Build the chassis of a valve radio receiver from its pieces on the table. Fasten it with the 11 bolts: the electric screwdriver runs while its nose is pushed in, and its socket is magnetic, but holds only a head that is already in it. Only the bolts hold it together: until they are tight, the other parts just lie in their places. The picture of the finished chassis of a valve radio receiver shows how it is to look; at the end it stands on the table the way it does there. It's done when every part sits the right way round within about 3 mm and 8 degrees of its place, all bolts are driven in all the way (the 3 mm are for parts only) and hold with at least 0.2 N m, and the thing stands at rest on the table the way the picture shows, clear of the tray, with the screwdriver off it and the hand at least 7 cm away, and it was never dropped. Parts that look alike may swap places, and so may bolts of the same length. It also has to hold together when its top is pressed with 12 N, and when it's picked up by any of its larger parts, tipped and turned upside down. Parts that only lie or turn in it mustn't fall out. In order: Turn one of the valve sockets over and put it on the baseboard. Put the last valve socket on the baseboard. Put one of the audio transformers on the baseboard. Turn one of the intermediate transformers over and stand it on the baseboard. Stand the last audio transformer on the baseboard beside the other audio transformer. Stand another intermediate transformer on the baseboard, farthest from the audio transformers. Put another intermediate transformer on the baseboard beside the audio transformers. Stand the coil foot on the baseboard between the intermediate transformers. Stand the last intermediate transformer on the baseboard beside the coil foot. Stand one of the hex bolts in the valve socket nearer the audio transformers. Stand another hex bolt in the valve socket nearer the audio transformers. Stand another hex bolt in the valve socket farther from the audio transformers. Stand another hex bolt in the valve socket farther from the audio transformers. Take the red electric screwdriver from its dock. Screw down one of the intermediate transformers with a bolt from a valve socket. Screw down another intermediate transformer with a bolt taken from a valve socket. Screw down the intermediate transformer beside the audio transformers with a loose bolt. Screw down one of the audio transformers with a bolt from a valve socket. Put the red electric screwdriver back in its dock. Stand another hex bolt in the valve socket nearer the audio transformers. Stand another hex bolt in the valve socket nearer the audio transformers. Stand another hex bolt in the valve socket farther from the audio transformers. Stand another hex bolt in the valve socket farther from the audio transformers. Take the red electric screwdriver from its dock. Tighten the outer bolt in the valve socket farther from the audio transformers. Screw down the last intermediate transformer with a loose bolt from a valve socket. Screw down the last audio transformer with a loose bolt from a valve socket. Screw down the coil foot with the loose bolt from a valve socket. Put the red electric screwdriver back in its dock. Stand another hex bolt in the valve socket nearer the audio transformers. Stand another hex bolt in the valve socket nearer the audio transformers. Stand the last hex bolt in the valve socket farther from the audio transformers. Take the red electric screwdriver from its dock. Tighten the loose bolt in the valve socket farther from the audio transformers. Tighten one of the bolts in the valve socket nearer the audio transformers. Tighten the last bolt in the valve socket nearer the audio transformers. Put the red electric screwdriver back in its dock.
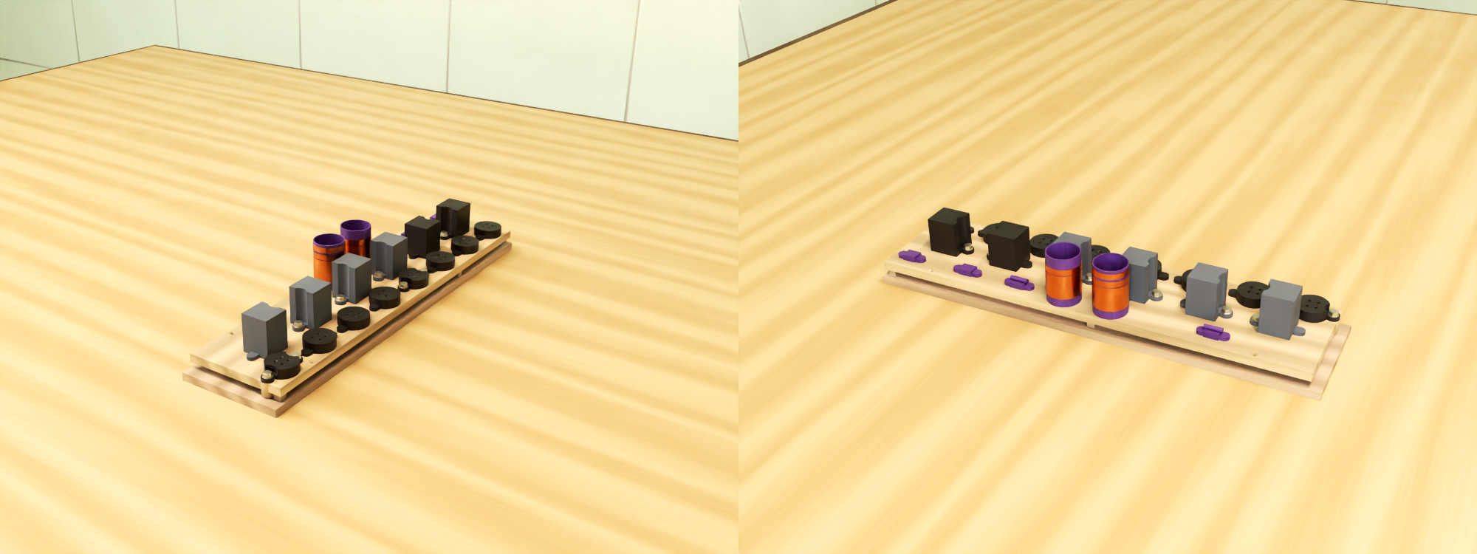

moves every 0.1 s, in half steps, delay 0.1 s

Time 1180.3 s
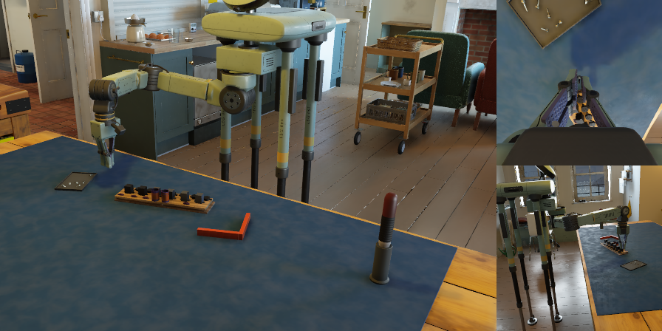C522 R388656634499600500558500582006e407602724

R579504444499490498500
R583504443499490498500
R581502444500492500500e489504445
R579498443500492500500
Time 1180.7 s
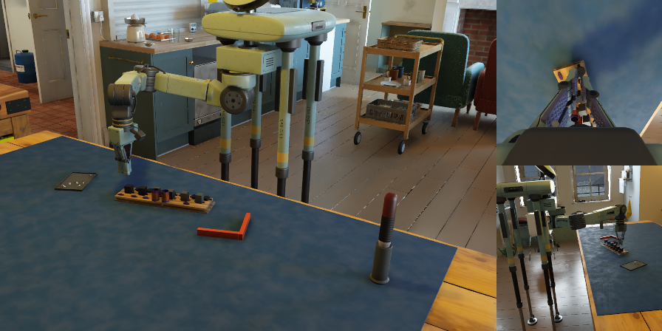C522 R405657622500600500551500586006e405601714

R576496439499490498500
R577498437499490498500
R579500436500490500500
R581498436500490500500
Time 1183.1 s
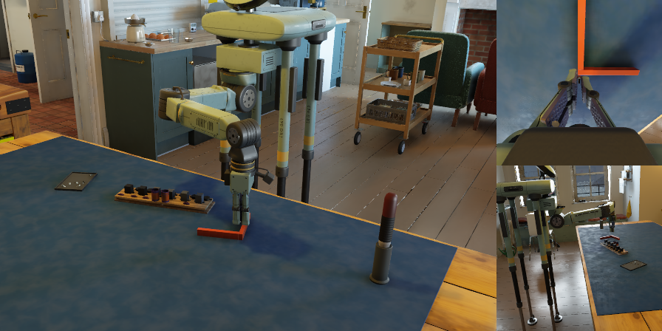C522 R500663551500600501516499599006e445602623

R500532500
R500518500
hold
hold
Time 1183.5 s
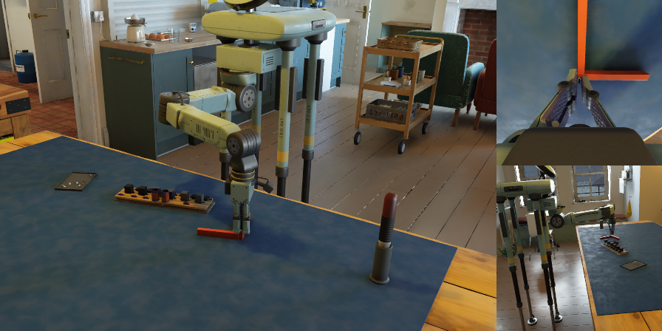C522 R500669551500600500516500599006e444605623

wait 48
R500504500
R500508500
R500508500
R501506502
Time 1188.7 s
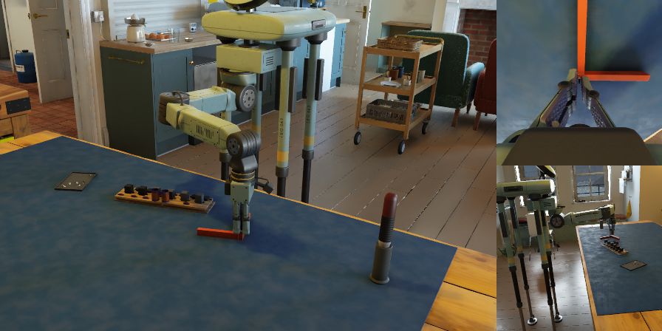C522 R500670551500600500516500599006e444606623

R501504502
hold
R500502500
R500502500
R500502500
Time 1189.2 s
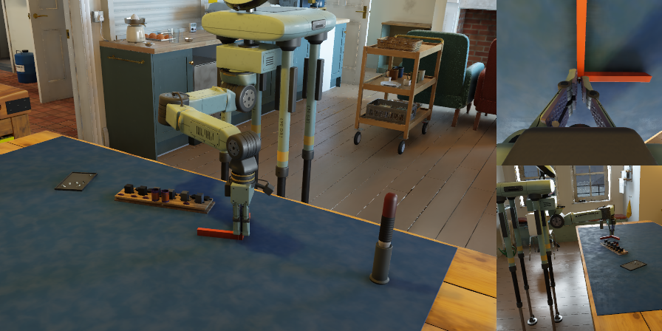C522 R500671551500600500516500599006e444606623

R500504500
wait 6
R502502499500500500503
hold
R499500498499500496507
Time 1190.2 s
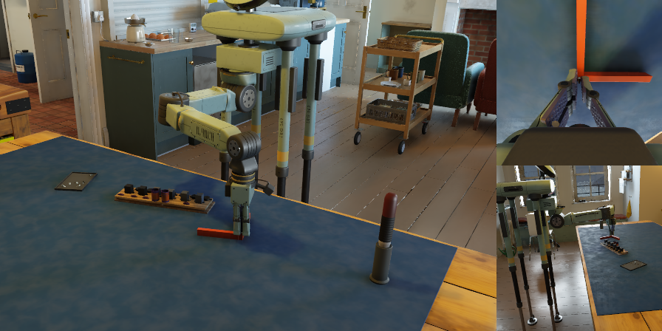C522 R500671551500600500516500599007e444606623

R498496499498500486500
R494496502496500472500e458534527
R492496502493500456500
R492496502491500444500
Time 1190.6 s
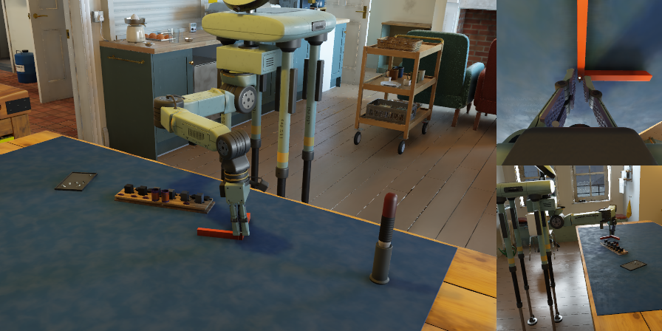C522 R500670551515599497516500599013e440609626

R492496500490500440500
R490500501490500438500
R490500501490500438500
R492500502490500438500
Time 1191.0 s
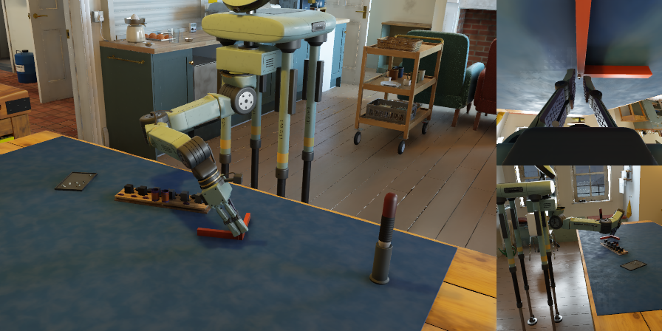C522 R498669552556582490516500599013e427626638

R494504502490500440500
R494506502492500446500
R496504501494500460500
R499502502496500474500
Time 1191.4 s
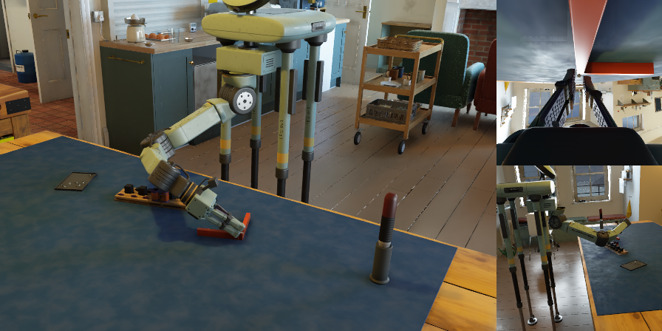C522 R496670552585551486516500599013e426648648

hold
hold
R500500500500500500500
hold
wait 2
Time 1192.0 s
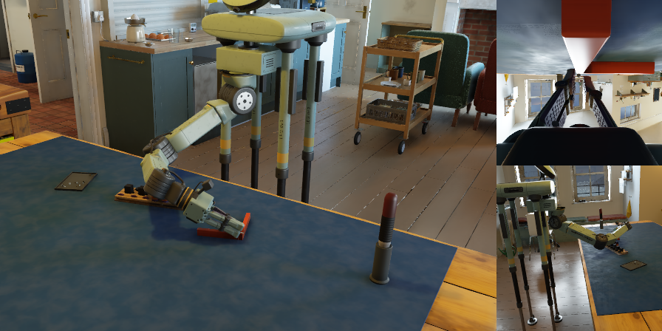C522 R496670552588544485517500599013e427653650

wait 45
R500502500
R499504498
R501508496
hold
hold
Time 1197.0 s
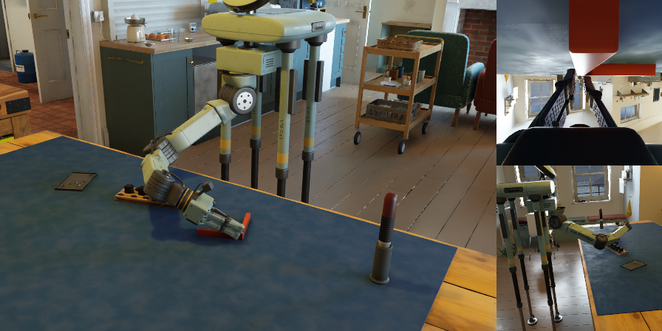C522 R496671552588544485517500599014e428653650

hold
R500502500500500500493
hold
hold
hold
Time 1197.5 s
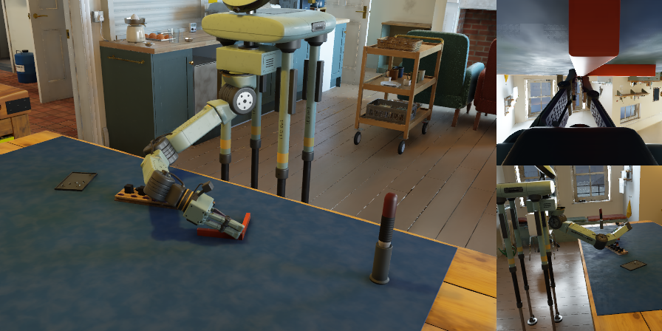C522 R496671552588544485516500599007e428653650

hold
R500500500500500500497
hold
hold
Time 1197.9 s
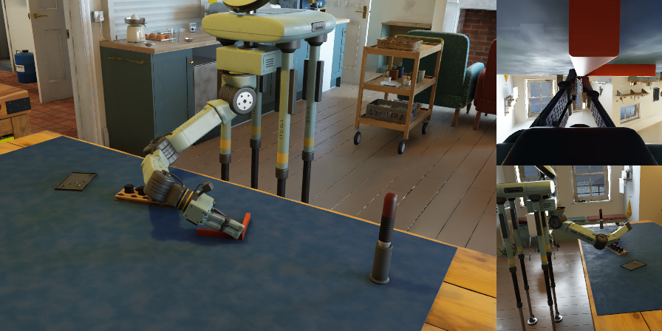C522 R496671552589544485516500599006e428654650

hold
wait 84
R500490500
R502472499
R499448502502502501500
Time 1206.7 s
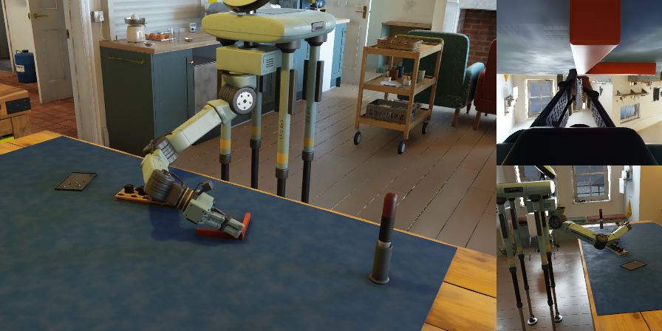C522 R496669552589544485516500599006e428653650

R495426504509504501500
R481434514526514503500
R468460531548526506500
R458488542561534509500
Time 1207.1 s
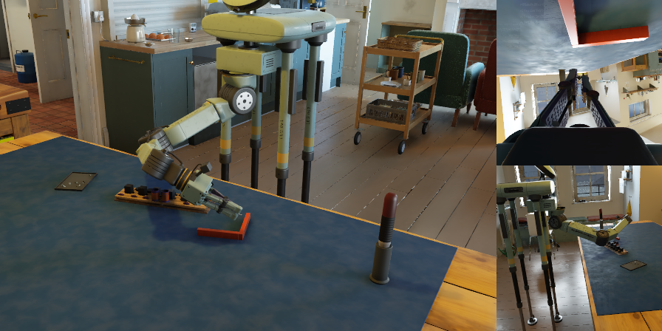C522 R494656554586548485524487596006e424646650

R455498545566540509500
R457504544564542510500
R457504543562544510500
R454504541559546509500
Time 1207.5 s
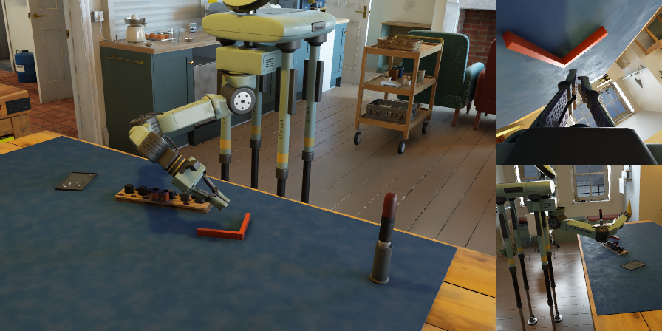C522 R484656564578561486552449568006e415635658

R453502544560550511500
R453500546558552512500
R453500546555554510500
R455500543553554509500
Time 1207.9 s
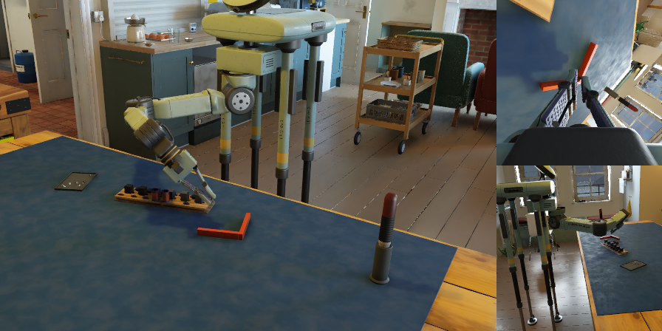C522 R474656574567573487574435517006e409621667

R457500543550556512500
R459500544548558513500
R459498544546560513500
R458500542543562512500
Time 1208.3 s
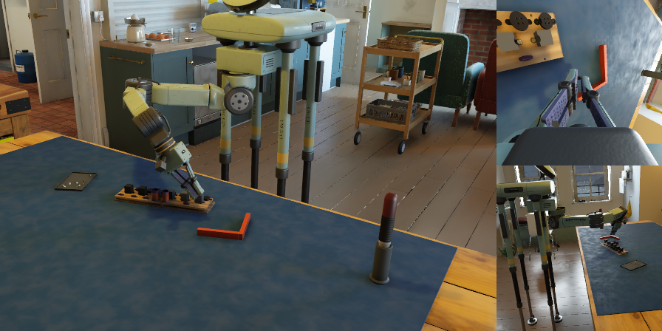C522 R464657583555583489574445461006e406606676

R456500541541564512500
R454500541538564514500
R453500544536568514500e513434536
R455500543534568515500e507462536
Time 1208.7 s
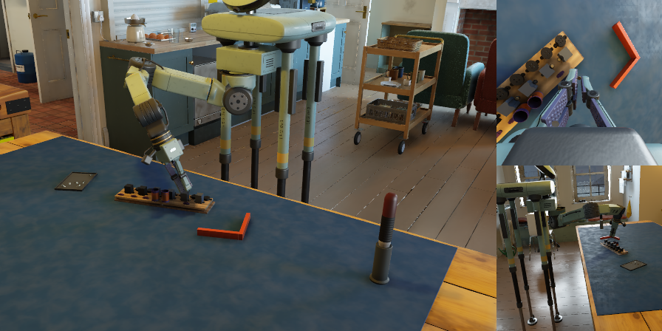C522 R455657592541591491547470417006e407590684

R457500543531568513500e500484535
R455500543527570515500e497494539
R453498546526572517500e498500540
R455498545522572516500e497506539
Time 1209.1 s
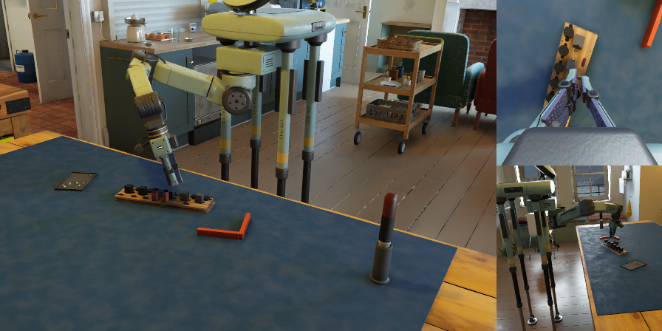C522 R445656602527596493499493400006e408585692

R455500543520572517500e500496535
R454502541517574516500e502494533
R456504541513574517500e506488532
R462508539511568515500e502498529
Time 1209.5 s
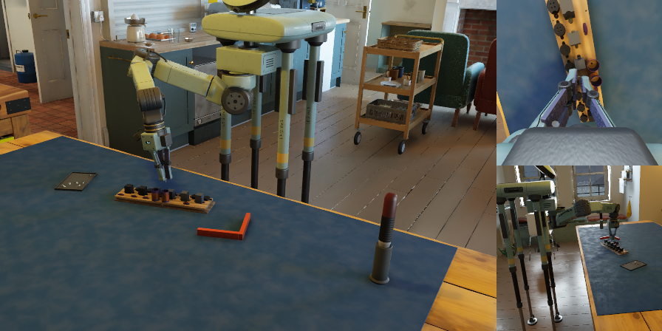C522 R435657612512599495446502416006e408585701

R468512533509556514500e503498522
R478526523505538509500
R489540512502518506500
R495544506501506502500
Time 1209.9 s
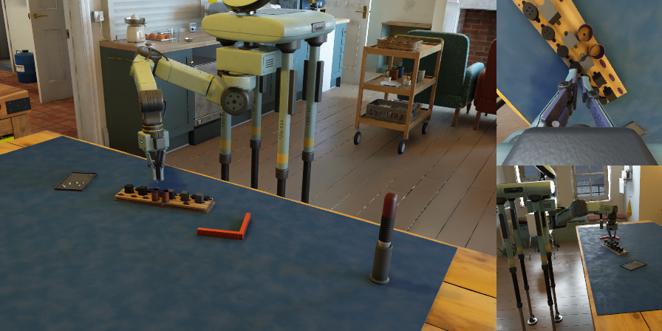C522 R429661618502600498420500440006e408584706

R499538502
R499524502
hold
hold
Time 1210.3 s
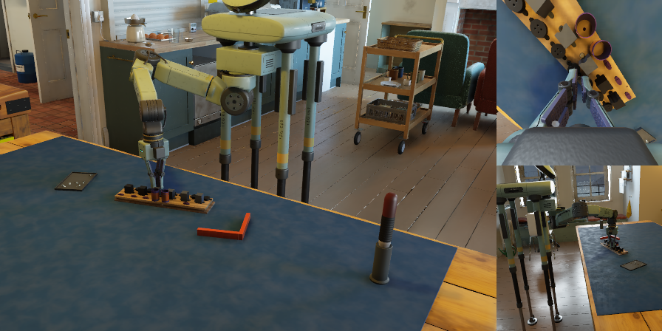C522 R428668618501600498419500441006e407587706

R500500500
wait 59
R500504500
R500506500
R502504499
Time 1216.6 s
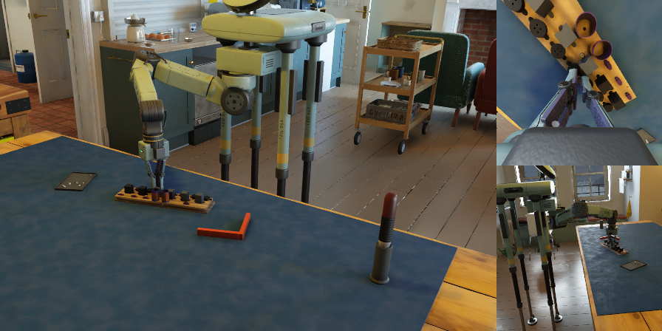C522 R428668618501600498419500441006e407587706

R502502499
R499502498
R499504498
R500504500
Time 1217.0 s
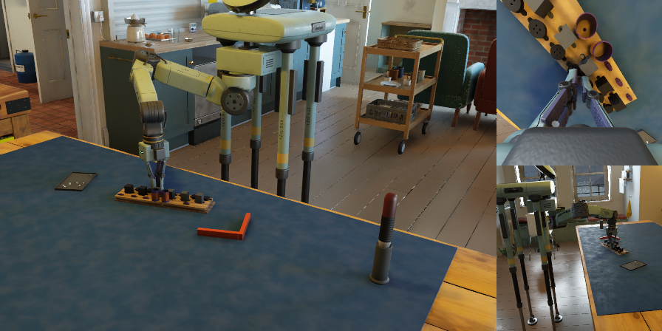C522 R428669618501600498419500441006e407587705

R500506500
R500500500
hold
hold
hold
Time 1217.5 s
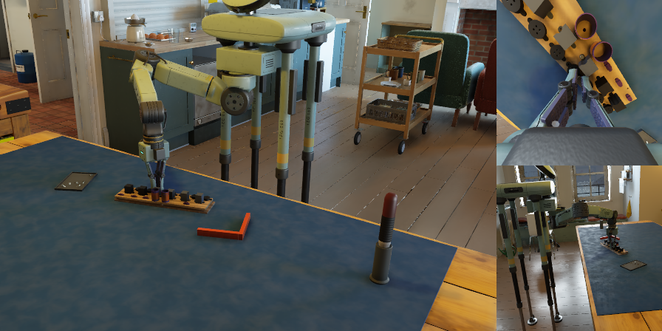C522 R428669618501600498419500441006e407587705

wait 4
R502500499
R502498499
hold
R502500499
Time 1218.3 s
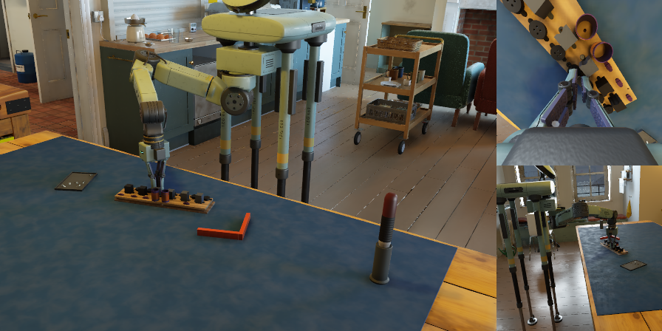C522 R429669618501600498419500441006e407587705

hold
R500502500
R498502501
R498502501
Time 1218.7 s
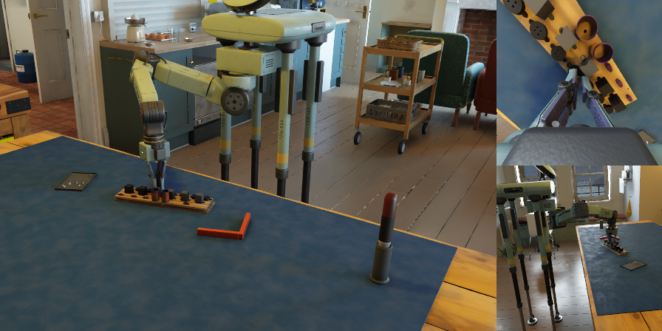C522 R429669618501600498419500441006e407587705

R500502500
R500502500
R500502500
R501504502
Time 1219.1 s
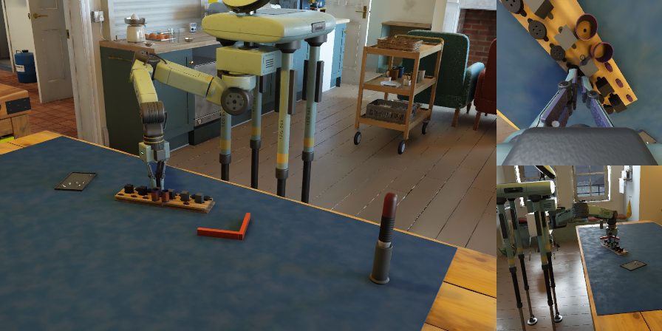C522 R429669618501600498419500441006e407587705

hold
R502502499
hold
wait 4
R500502500500500500503
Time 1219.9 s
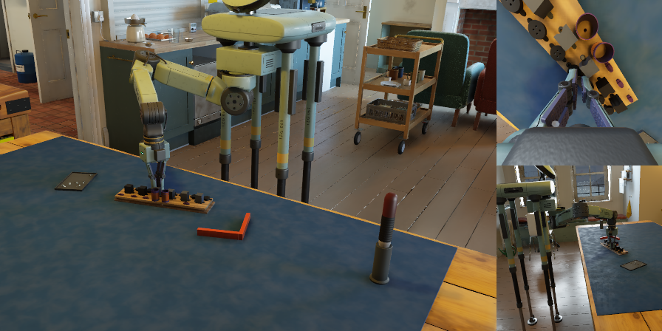C522 R429669618501600498419500441006e407587705

hold
R500500500
hold
hold
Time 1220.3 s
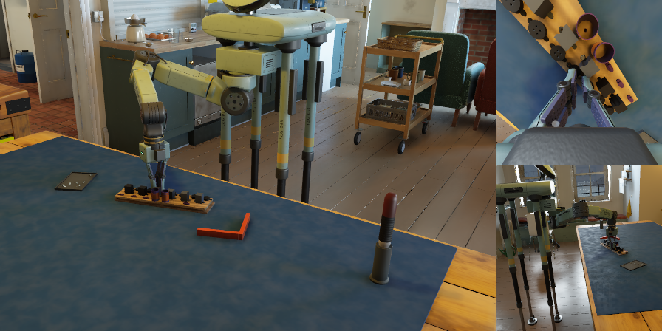C522 R429669618501600498419500441008e407587705

R500494500
R499488498
R499484498
R500482500
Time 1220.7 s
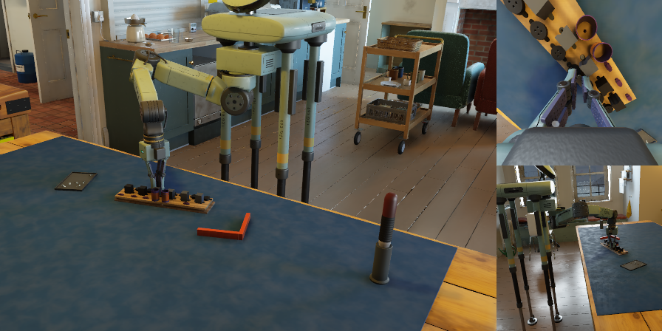C522 R429668618501600498419500441009e407587705

R500486500
hold
R500500500
hold
hold
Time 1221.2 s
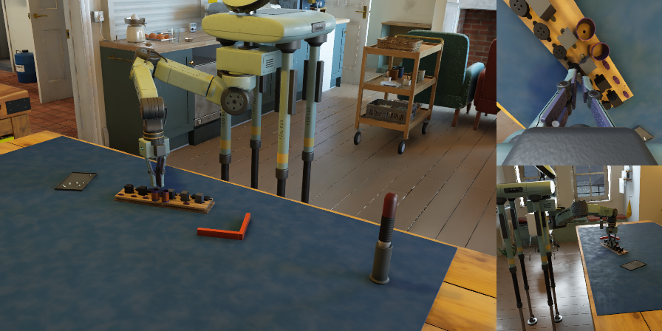C522 R429666618501600498419500441009e408585706

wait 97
R500494500
R498480499
R487464500500500500503
R470454505500496500500
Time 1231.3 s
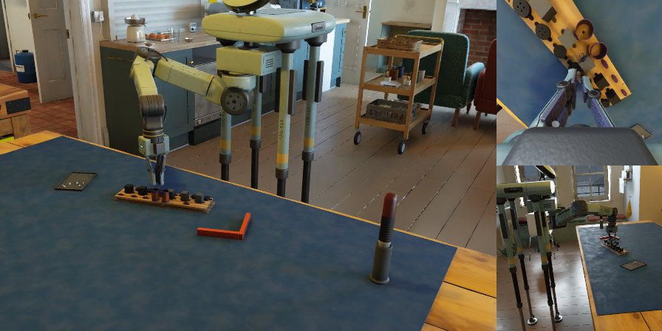C522 R428663618501600498419500441009e408584706

R448460508501492502500
R422480511499490502500
R407498516499488502500
R403504519501486502500
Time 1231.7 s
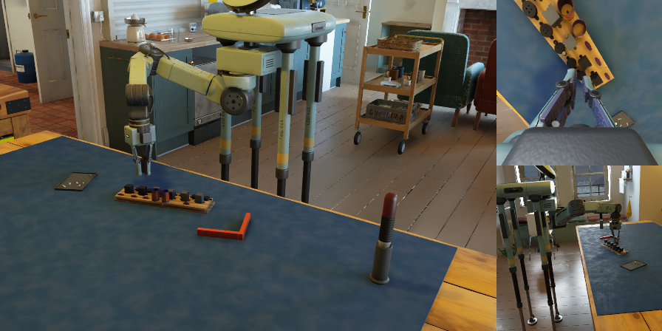C522 R415656620500600497423498436012e409583711

R401502520499486502500
R397502519499486502500e495526516
R395502519499486504500
R399504518499486504500
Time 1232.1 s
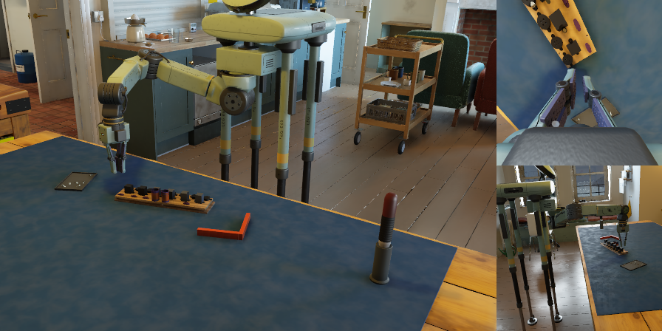C522 R393656624500600496430497428012e408588715

R401504518499486504500
R403502517499486504500
R398502516499486504500
R402502515499486504500
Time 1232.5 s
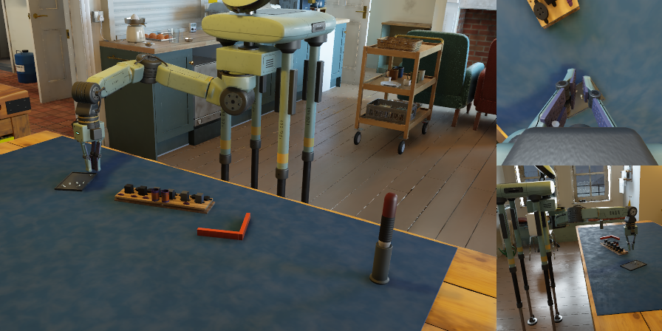C522 R371657628498600496439496421012e407592715

R410506515499488504500
R416512513499488504500
R432520510499490502500
R458530507499494502500
